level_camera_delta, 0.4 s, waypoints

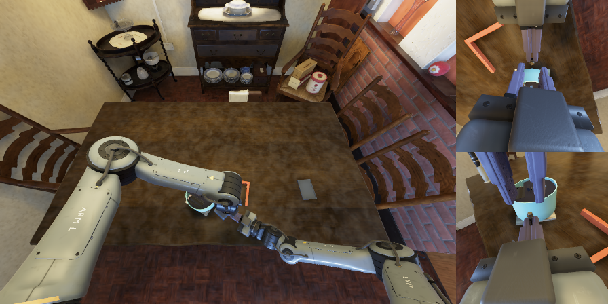R 7 778 86, -83 26 49, 51 0 86, 4. L -3 715 93, 0 100 0, -67 0 -74, 30. Base. Head 0 62. Camera 880, 0 88 47, 100 0 0

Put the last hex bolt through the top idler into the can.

R501500500500500500496 L501534499500508499481
